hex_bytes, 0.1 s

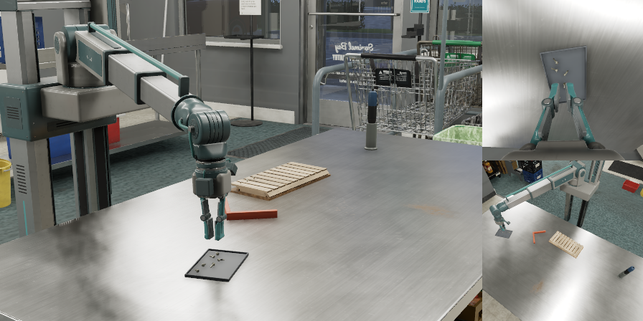R -65 507 1364, 2 100 -5, 92 -4 -38, 11. Base. Camera 578, 0 25 97, 100 1 0

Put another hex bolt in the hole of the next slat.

7CF81581681581E85EE21800800800
